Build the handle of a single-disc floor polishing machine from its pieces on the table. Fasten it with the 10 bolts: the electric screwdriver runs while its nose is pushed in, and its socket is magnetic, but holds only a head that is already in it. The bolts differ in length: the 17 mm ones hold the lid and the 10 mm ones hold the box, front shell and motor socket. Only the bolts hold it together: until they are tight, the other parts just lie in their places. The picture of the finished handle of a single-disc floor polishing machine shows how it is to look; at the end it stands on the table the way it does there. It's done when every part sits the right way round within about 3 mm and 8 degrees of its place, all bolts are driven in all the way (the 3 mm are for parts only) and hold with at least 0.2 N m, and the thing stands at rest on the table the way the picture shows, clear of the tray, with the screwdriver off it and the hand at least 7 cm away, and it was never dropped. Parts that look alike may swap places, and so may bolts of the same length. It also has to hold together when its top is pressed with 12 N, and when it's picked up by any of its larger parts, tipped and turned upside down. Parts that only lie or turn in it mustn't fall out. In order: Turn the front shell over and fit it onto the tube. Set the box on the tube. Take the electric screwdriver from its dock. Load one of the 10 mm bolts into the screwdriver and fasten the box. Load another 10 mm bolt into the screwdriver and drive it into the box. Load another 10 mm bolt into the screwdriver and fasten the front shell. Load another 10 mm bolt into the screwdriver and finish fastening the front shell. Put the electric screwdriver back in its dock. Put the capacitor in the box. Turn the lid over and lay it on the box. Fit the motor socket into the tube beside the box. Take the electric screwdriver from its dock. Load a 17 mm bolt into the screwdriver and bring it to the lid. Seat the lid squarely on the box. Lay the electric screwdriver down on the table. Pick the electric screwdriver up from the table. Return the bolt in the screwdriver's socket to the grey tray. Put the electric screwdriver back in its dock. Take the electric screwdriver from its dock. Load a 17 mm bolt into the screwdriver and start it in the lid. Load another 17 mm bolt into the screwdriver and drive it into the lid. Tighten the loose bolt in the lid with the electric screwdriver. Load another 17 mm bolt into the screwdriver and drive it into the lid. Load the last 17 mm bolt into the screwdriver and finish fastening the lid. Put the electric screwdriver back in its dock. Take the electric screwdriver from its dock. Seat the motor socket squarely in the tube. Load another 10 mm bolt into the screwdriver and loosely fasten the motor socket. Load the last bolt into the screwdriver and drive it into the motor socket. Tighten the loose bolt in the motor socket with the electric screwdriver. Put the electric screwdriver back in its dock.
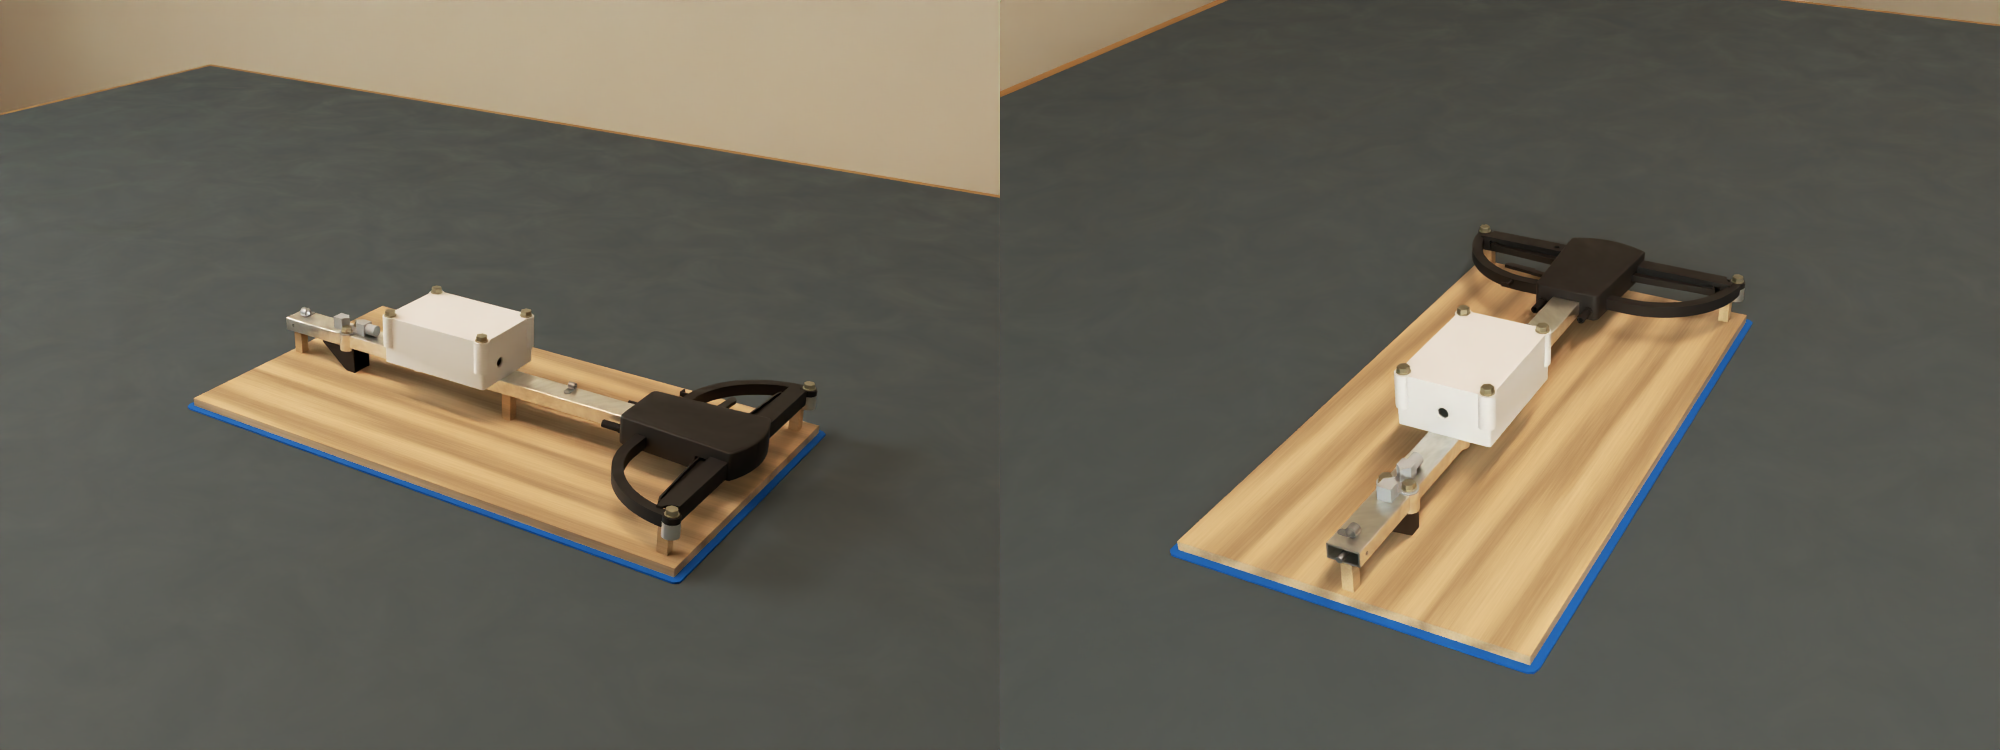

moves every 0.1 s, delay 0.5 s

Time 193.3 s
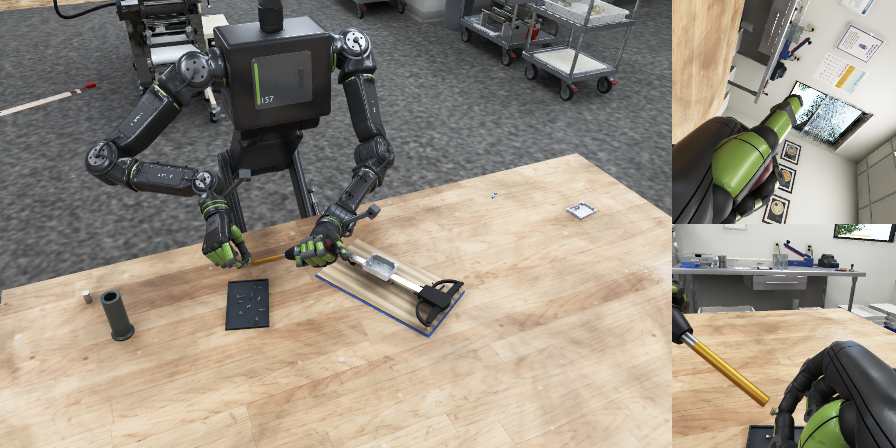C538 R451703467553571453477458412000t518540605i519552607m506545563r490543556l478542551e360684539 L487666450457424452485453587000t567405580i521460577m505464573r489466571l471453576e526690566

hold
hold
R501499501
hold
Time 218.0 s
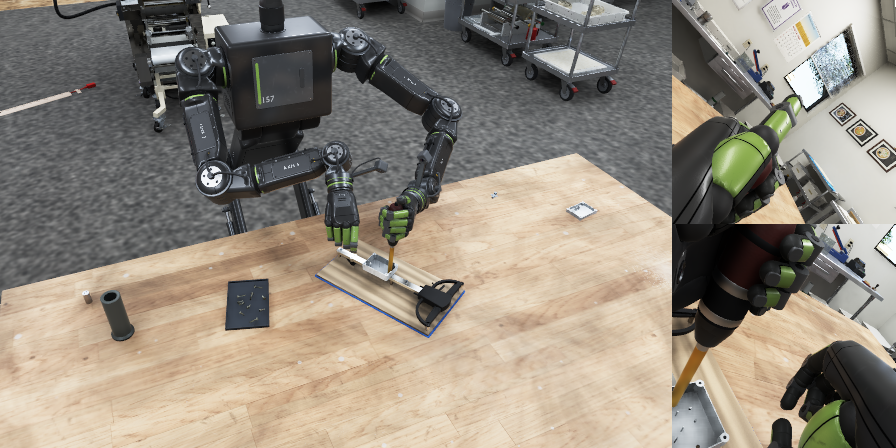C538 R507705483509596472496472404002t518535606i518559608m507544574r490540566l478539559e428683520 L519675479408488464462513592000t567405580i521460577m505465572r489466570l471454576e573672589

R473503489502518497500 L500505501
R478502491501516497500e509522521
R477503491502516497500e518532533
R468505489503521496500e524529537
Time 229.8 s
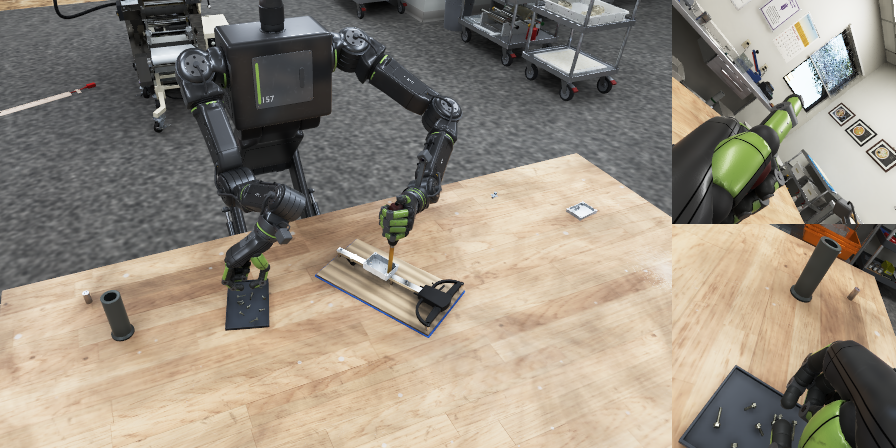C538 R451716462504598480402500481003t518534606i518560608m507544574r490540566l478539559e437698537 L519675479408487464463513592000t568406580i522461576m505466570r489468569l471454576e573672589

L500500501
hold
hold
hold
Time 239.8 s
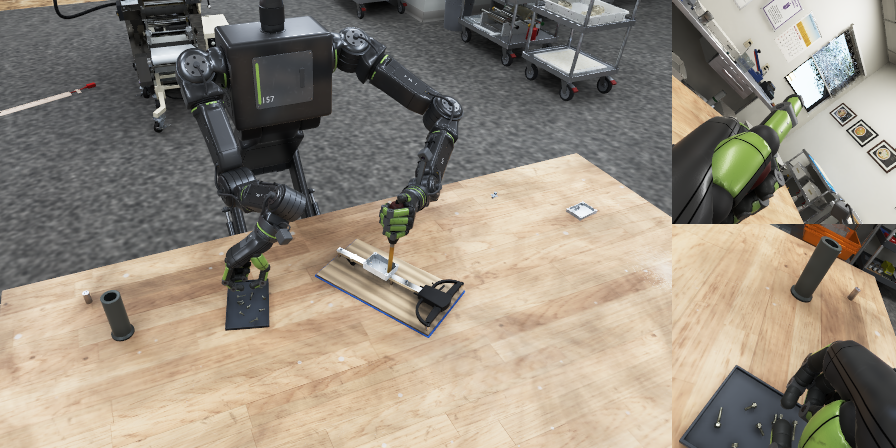C538 R451716462504598480402500481003t518534606i518560608m507544574r490540566l478539559e436698537 L519672479408487464462512592000t568406580i522461575m505466570r489468568l471454576e574670589

L499496500
hold
hold
hold
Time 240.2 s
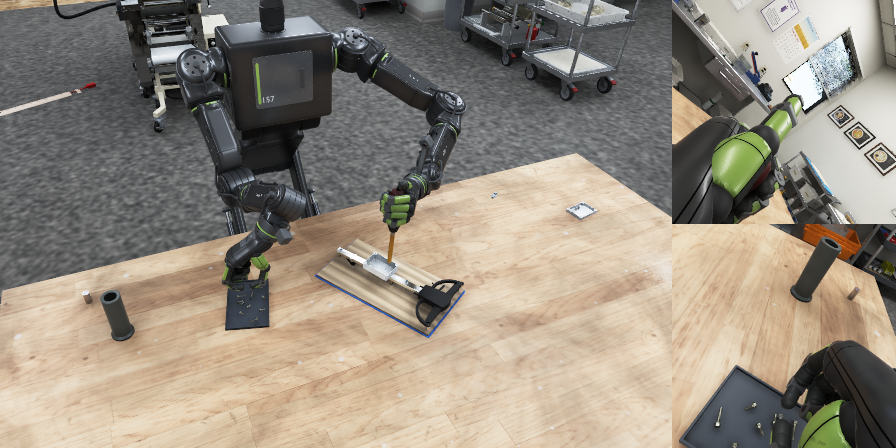C538 R451716462504598480402500481003t518534606i518560608m507544574r490540566l478539559e437698537 L518664479408487464462512592000t568406580i522461575m505466570r489468568l471454576e576667589

hold
hold
hold
hold
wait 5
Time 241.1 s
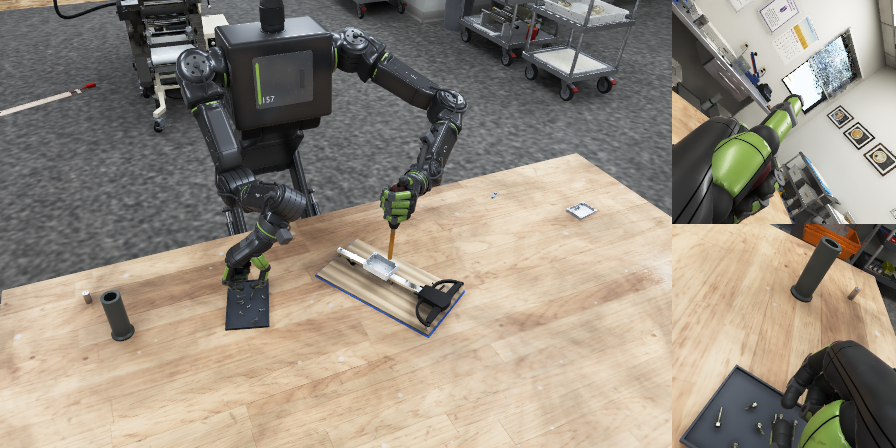C538 R451716462504598480402500481003t518534606i518560608m507544574r490540566l478539559e437698537 L519663479408487464462512592000t568406580i522461575m505466570r489468568l471454576e576667589

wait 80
R499501501500499500500
R498506500500496500500
R498513499500492500500t500499500i500501500e486508501
R498519499500490500500e479510501
R498521499500491499500
R499521500500493499500 L499498501
R499517501e492505504
R499513501
R499508500
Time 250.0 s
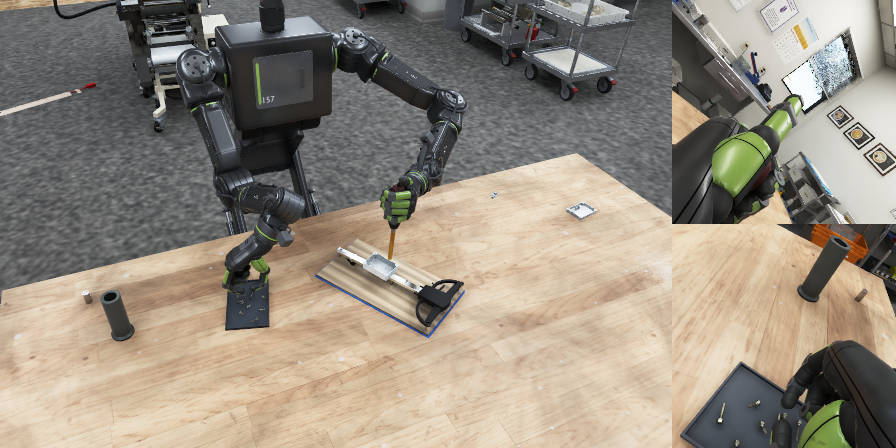C538 R451721462505598480404499471004t518533606i519561608m507544574r490540566l478539559e431701538 L519663479408487464462512592000t568406580i522461575m505466570r489468568l471454576e576667589

R499505500500499500500
Ri499501500
hold
R499503501
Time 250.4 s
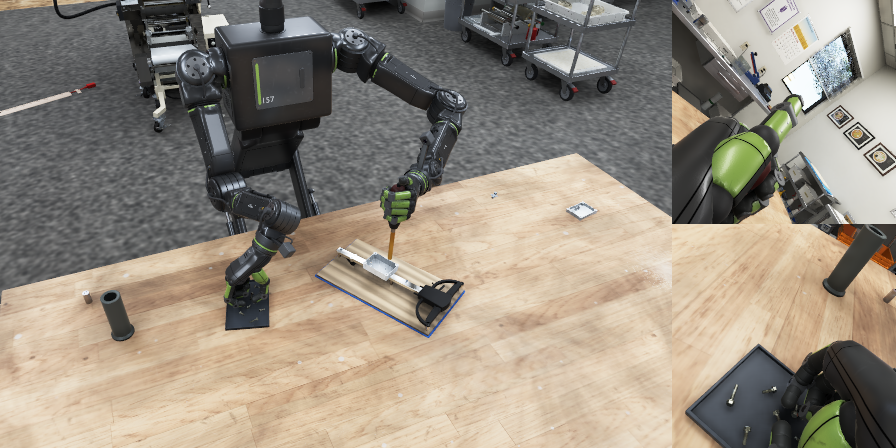C538 R451729462507598481406500465004t518533606i518561608m507544574r490540566l478539559e428703540 L519663479408487464462512592000t568406580i522461575m505466570r489468568l471454576e576667589

R499503501
Rt500499502
hold
R499503502i499501501
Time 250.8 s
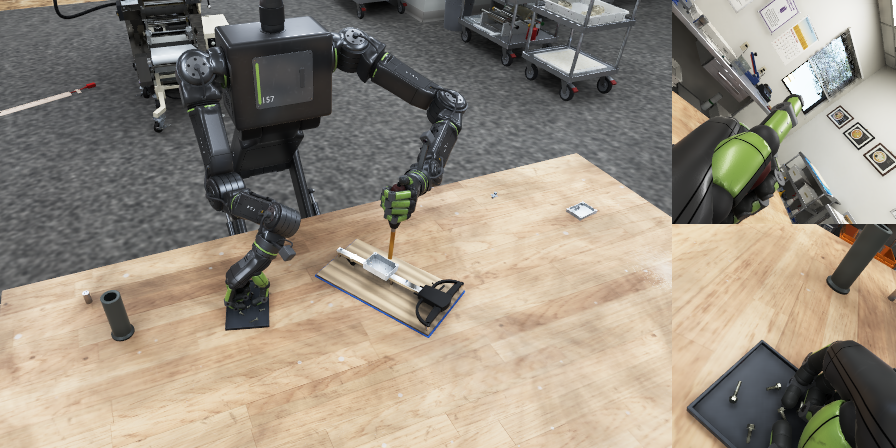C538 R451730461507598480407500464004t517533605i518561607m507544574r490540566l478539559e428703540 L519663479408487464462512592000t568406580i522461575m505466570r489468568l471454576e576667589

R498503502
R498504503t500501500i500498500r500500499
Rt501504498i501496498m500500497r500500497l501500498
Rt500506498i501495498
Ri501496499m500500497r500500497l501500497
Rm500500497r500500497
Ri500498500m500500497r500500497l500500498
Rt500502500i500498500m500500497r500500497l500500498
Rm500500497r500500497l500501498
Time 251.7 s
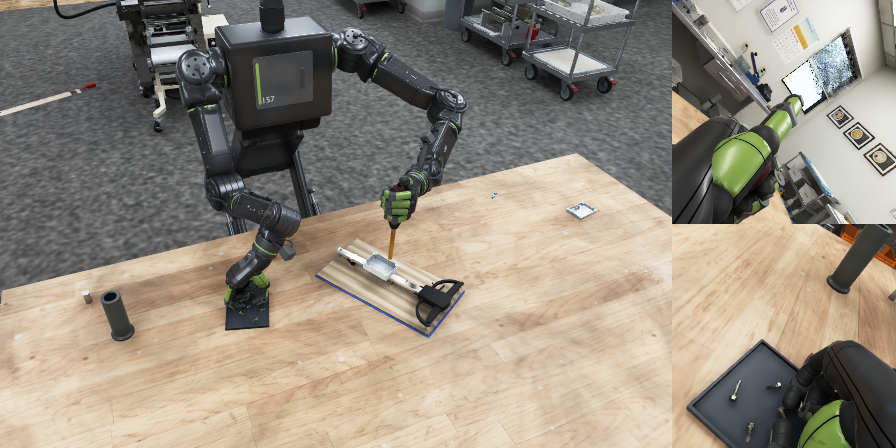C538 R451730462507598480407500464000t518536604i519558606m507544572r490540564l479539558e428703541 L519663479408487464462512592000t568406580i522461575m505466570r489468568l471454576e576667589

Rt500502500i500498500m500500497l500501498
Rm500500497r500501498l500501498
Rt500503500i500497500r500501498l500501498
Rm500501498
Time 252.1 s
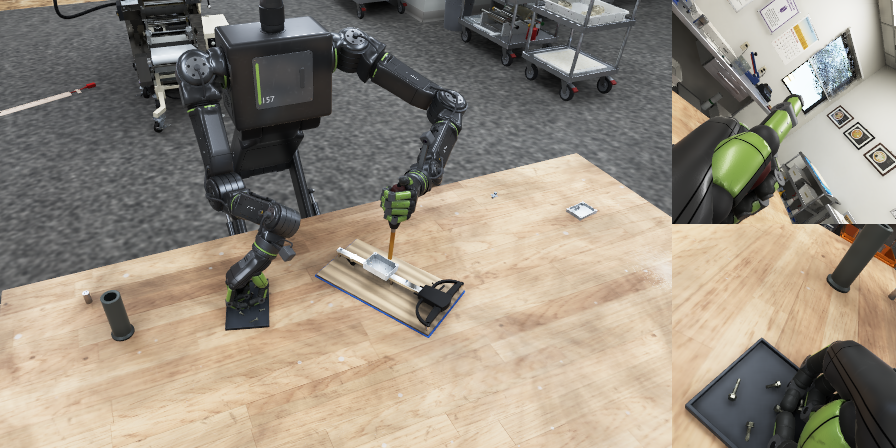C538 R451730462507598481407500464000t518540603i519555605m507544568r490540561l479540555e428704541 L519663479408487464462512592000t568406580i522461575m505466570r489468568l471454576e576667589

R499501501r499501499l500501499
R499500501t500504499
R499498501i501496499r500501499
R499496501r500502499
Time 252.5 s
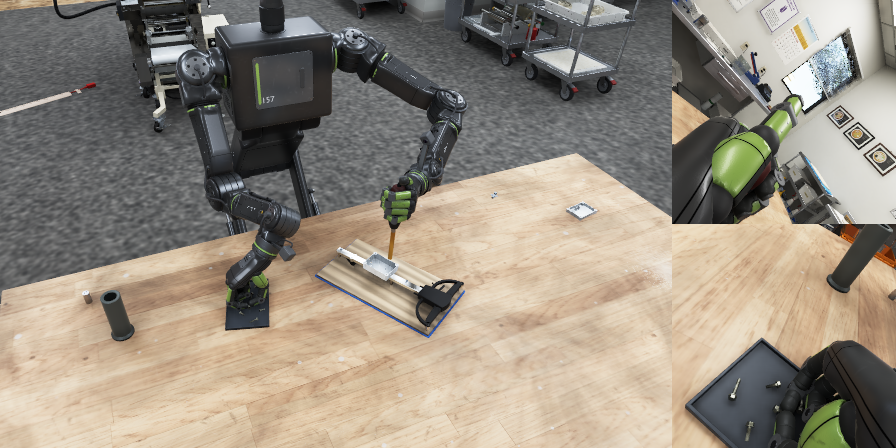C538 R451730462507598480407500464000t518540604i519554605m507544564r490540558l479541553e428704541 L519663479408487464462512592000t568406580i522461575m505466570r489468568l471454576e576667589

R499493501t500504498
R499490502t500505498i500495498
R499492502
hold
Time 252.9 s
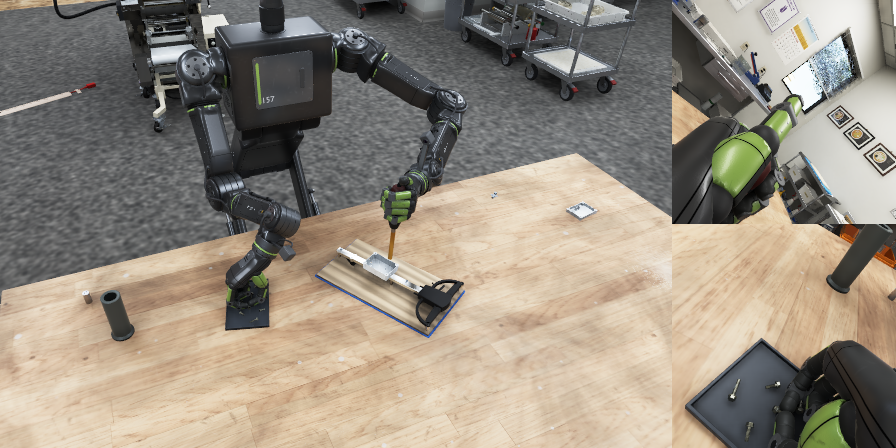C538 R451730462507598481407500464000t518541605i519554606m507545563r490542557l478542551e428703541 L519663479408487464462512592000t568406580i522461575m505466570r489468568l471454576e576667589

Rt501505497i501495497
hold
hold
hold
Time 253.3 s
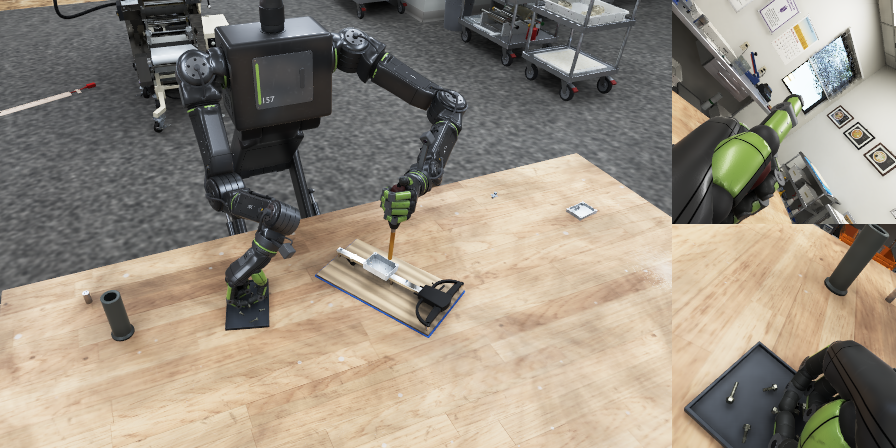C538 R451727462507598481407500464000t518541605i519554607m507545563r490543556l478542551e428703540 L519663479408487464462512592000t568406580i522461575m505466570r489468568l471454576e576667589

hold
hold
hold
hold
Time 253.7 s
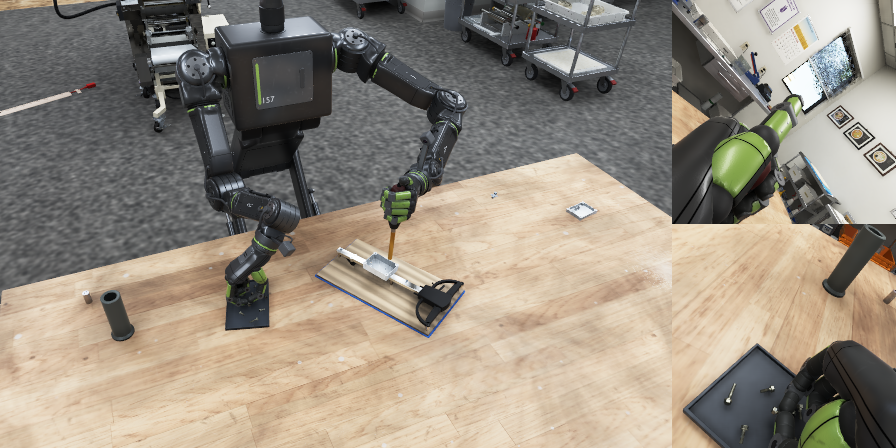C538 R451727462507598481407500464000t518541605i519554607m507545563r490543556l478542551e428703540 L519663479408487464462512592000t568406580i522461575m505466570r489468568l471454576e576667589

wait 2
R499496500 L497498500500500501500
R499492499 L495499498501499503500
R497486494497500500500 L491501494502498506500
R493481486494498500500 L485501490504498511500
R489480475490496501500 L481502486505497515500r500499496
R484482464485493502500 L479502485505497517500
R482483458481490504500 L478503484505497518500
R482481457479487504500e464496487 L479502484505498519500r500499495
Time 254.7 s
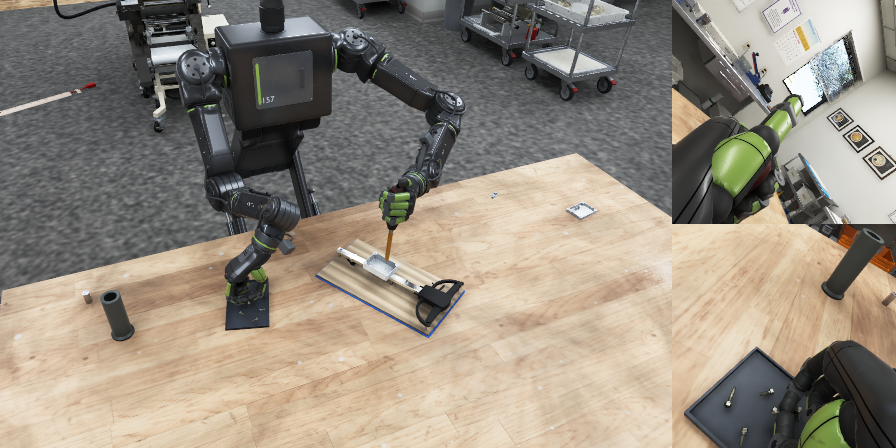C538 R450724461507598479407499465000t518541605i519554607m507545563r490543556l478542551e428702539 L517663477409482462460509591000t568406580i522461575m505466570r489468568l471454576e574670588

R485479463478484504500 L478502484505498519500
R489478474477480505500 L478502484505498519500
R495480490478476505500 L478504484505499519500l500501499
R500483508481473505500 L480503485504500519500
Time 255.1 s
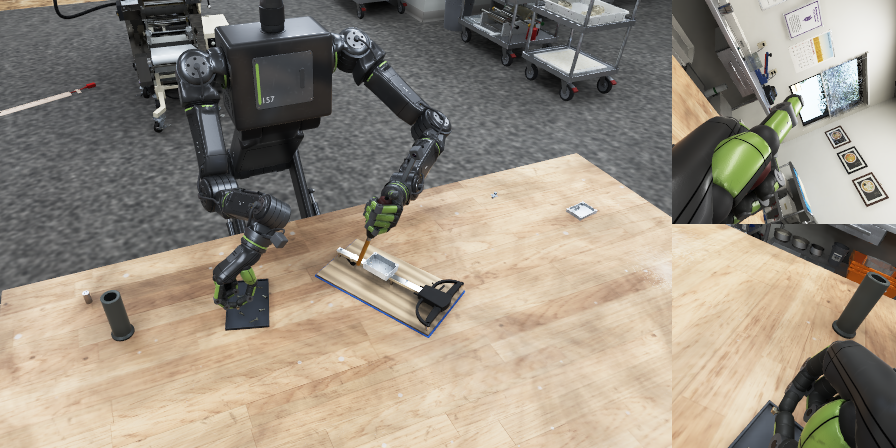C538 R445717446507592461411488457000t518541605i519554607m507545563r490543556l478542551e422701535 L510664470417463457457492590000t568406580i522461575m505466570r489468568l471454576e562683584

R505487525484472505500 L479502485503501519500
R507491540488472505500 L479500485502501519500m500499495l500501498
R509495550491474504500 L479500484502501519500
R509498554494476503500e448493529 L480501485502501518500
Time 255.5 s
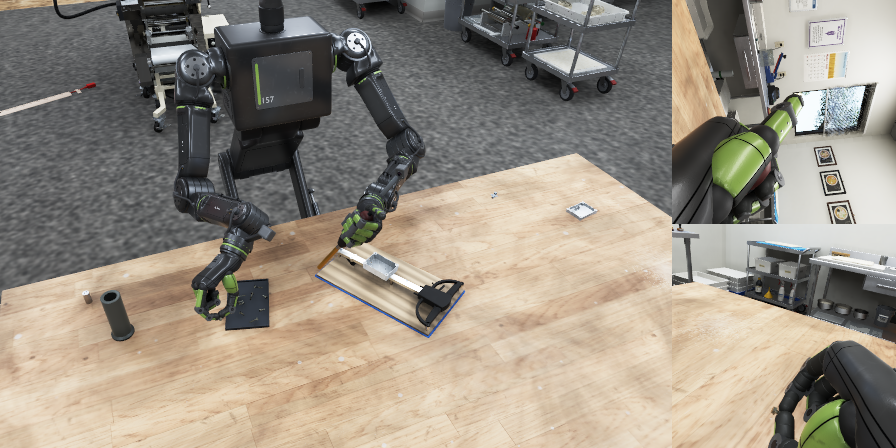C538 R441707434518575436430463438000t518541605i519554607m507545563r490543556l478542551e404702535 L500665462433443452462472588000t568406580i522461575m505466570r489468567l471455575e545694578

R510500549497480502500 L483501487502501515500i500500496
R511500537499485501500 L489501491502501511500
R512499523500490501500 L495499495501501507500
R510497510 L499499499
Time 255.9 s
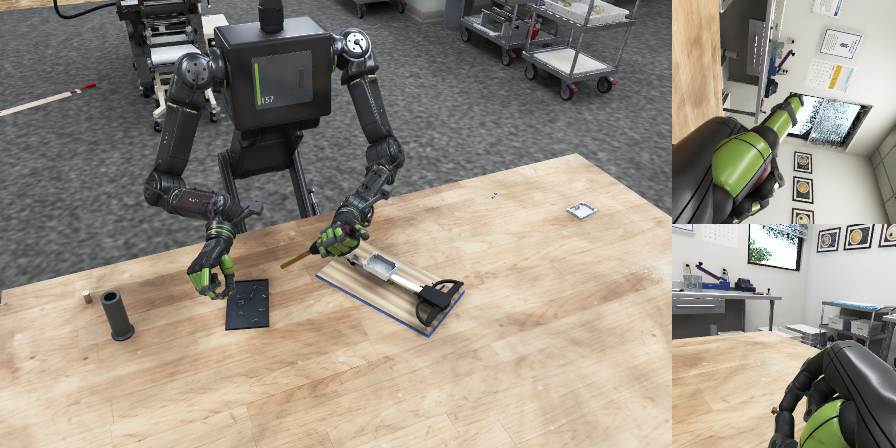C538 R444703448536566434457449425000t518541605i519554607m507545563r490543556l478542551e381705547 L493665455449429452471461588000t568406580i522461575m505467569r489469567l471455575e531695571

R507496503
hold
hold
L500498501500500501500
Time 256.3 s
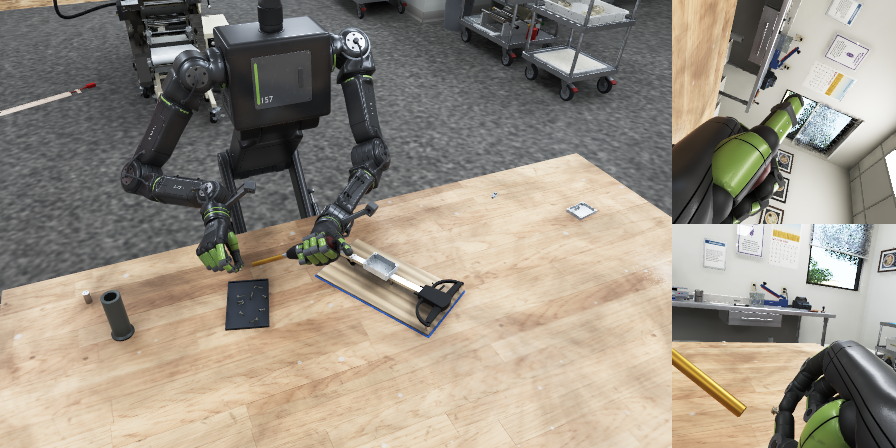C538 R448704464549566442477446419000t518541605i519553607m507545563r490543556l478542551e369702554 L488666451461422451480456587000t568406580i522461575m505467569r489469567l471456575e524692567

hold
hold
hold
hold
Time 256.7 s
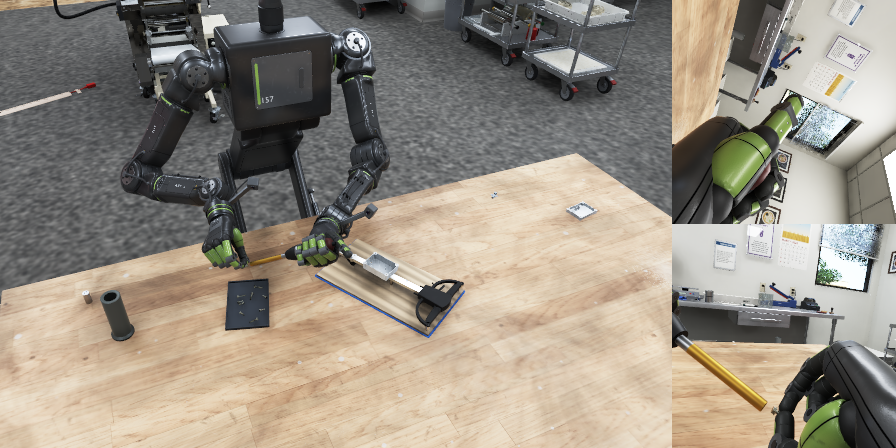C538 R450703465549566443478446419000t518541605i519553607m507545563r490543556l478542551e369702554 L488666451461422451480456587000t568406580i522461575m505467569r489469567l471456575e524692567

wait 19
R501498502
R504497503500500501500
R506497503
R505497502
R503497501
hold
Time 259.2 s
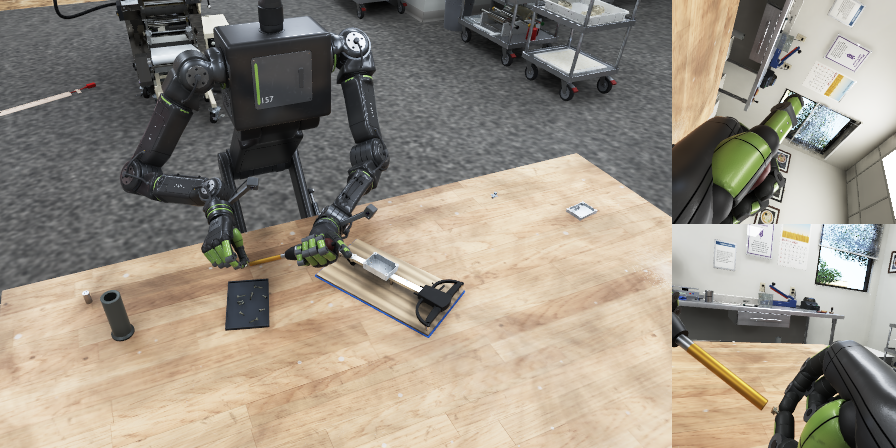C538 R450703465549566443478446419000t518541605i519553607m507545563r490543556l478542551e369702554 L488666451461421452481456587000t568406580i522461575m505467569r489469567l471456575e523692566

R501497500
R500497499
R500498499
R499498499
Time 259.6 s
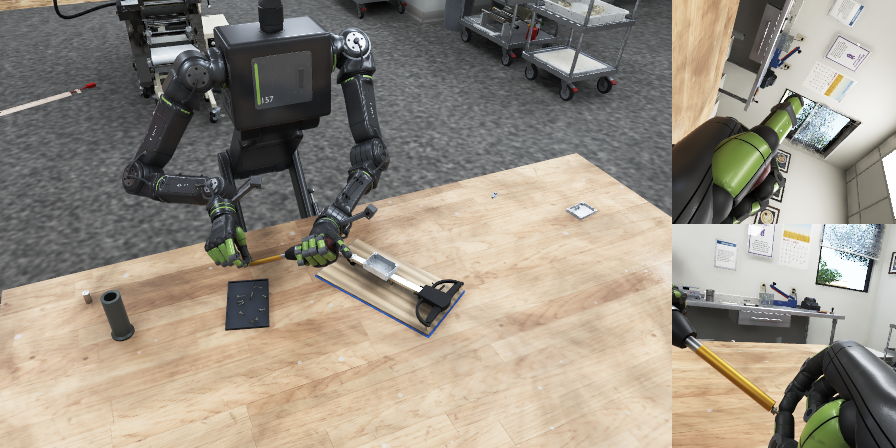C538 R452702465549566443478446419000t518541605i519553607m507545563r490543556l478542551e371702553 L488666451461421451481456587000t568406580i522461575m505467569r489469567l471456575e523692566

Li500500496
R500498500t501505498
hold
hold
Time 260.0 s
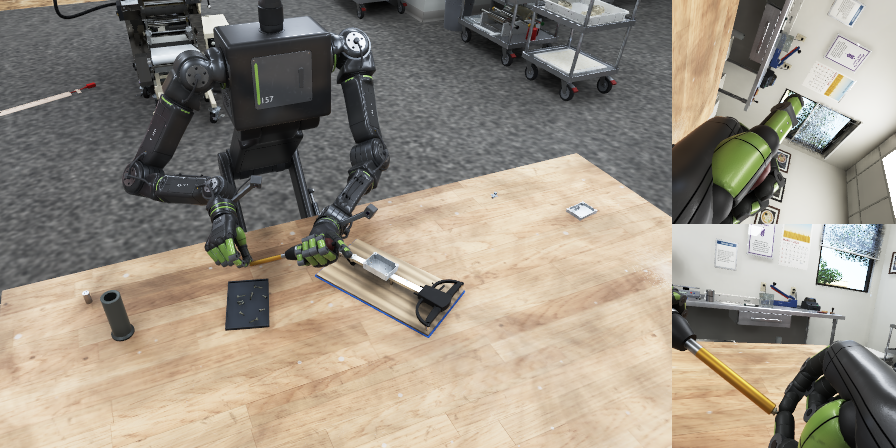C538 R452702464549566443478446418000t518541605i519553607m507545563r490543556l478542551e371702552 L488666451461421452480456587000t568406580i522461575m505467569r489469567l471456575e523692566

hold
R501499501502500500500 L500498502
R501499501509498498500
R501499501515495496500e488482482
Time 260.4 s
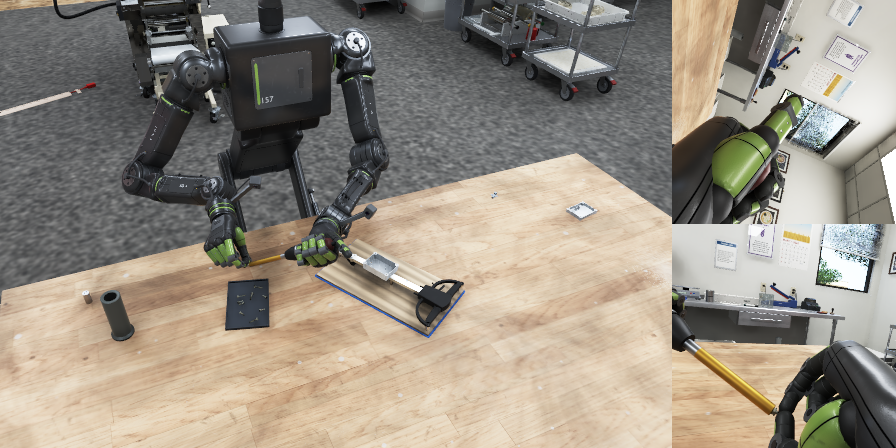C538 R452702464549566443478446419000t518541605i519553607m507545563r490543556l478542551e371702552 L488666451462421452480456588000t568406580i522462575m505467569r489469567l471456575e523692566

R500498500518494495500
R500499500518494495500
R501499500518494495500
R501498501517494496500
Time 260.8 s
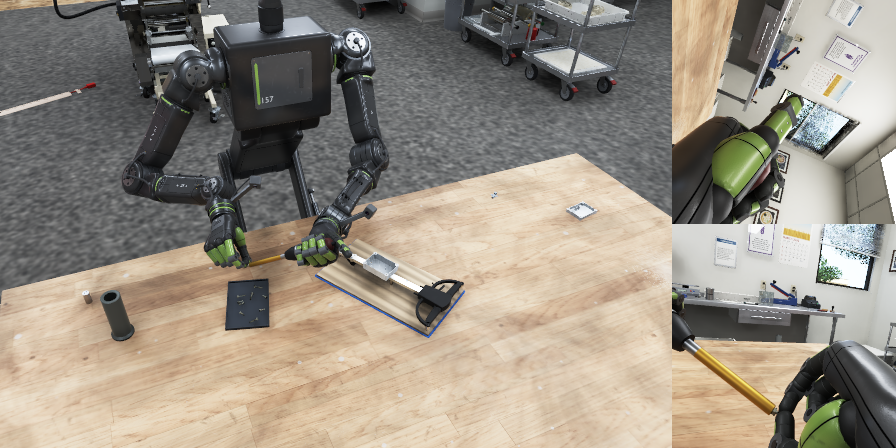C538 R452702464551570450479454414000t518541605i519554607m507545563r490543556l478542551e370701550 L488666451462421452480456588000t568406580i522462575m505467569r489469567l471456575e523692566

R501498501510496498500
hold
hold
R501498501500500500500
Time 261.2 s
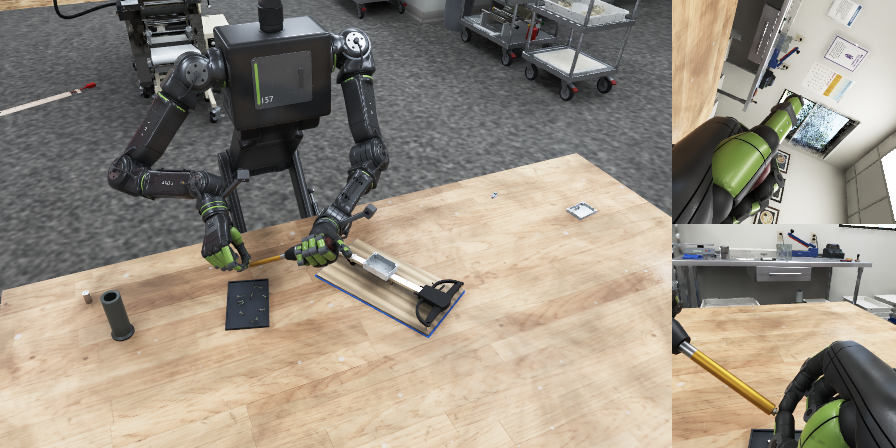C538 R452703465559575471483477404000t518541606i519553607m507545563r490543556l478542551e365692543 L488666451461421452480456588000t568406580i522462575m505467569r489469567l471456575e523692566

hold
hold
R500499501506497499500
R500499500513493497500
R500499500516492496500
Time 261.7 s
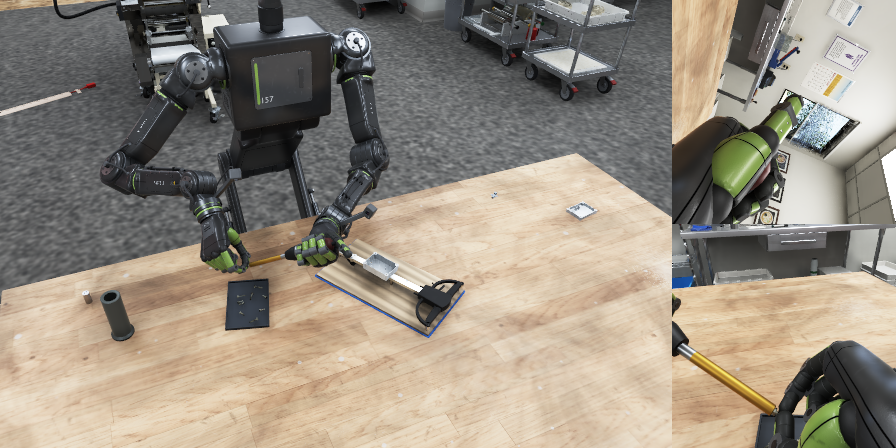C538 R452702465562576480486486402000t518541606i519553607m507545563r490543556l478542551e364689540 L488666451461421452480456588000t568406580i522462575m505467569r489469567l471456575e523692567

R500500500517491496500
R501499500517491496500 Li500500496
R501498500516491496500
R501498501511494497500
hold
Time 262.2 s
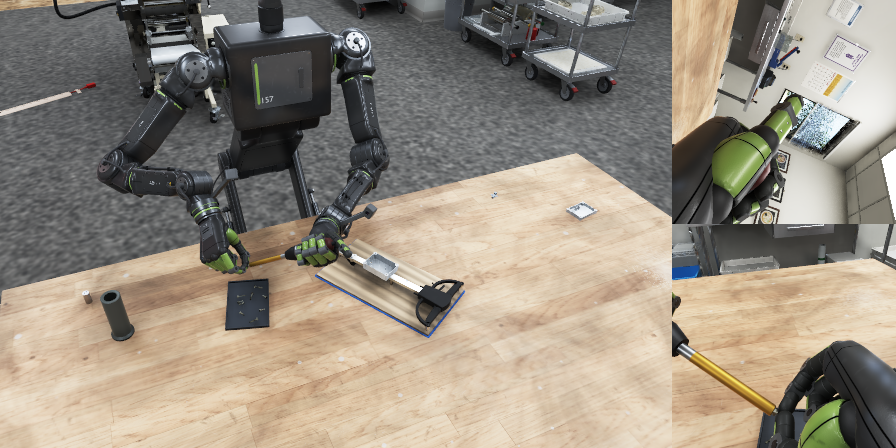C538 R452703465565576497494501400000t518541606i519553607m507545563r490543556l478542551e363685537 L488666451461421452480456588000t568406580i522462575m505467569r489469567l471456575e523692567

hold
hold
hold
R501500501504498499500
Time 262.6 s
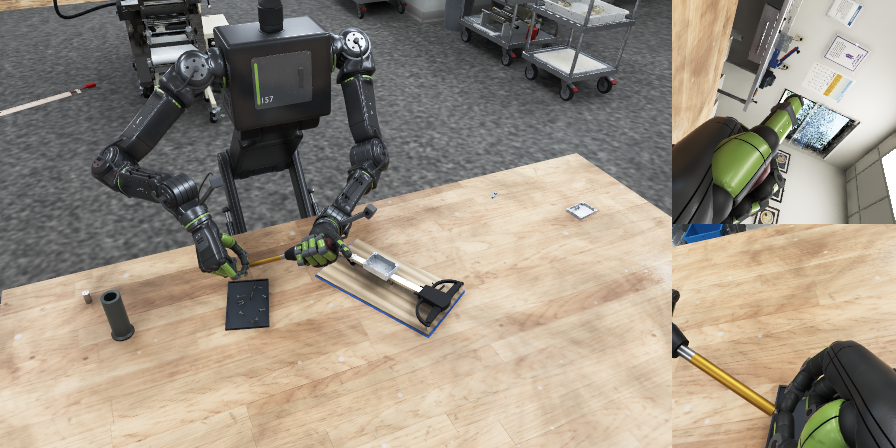C538 R452702466568571520505522403000t518541606i519553607m507545563r490543556l478542551e364681532 L488666451461421452480456588000t568406580i521462574m505467569r489469567l471456575e523692567

R502500500511494498500
R502500500515492497500
R502499501516491496500
R501499501517491496500t501502499i501498499
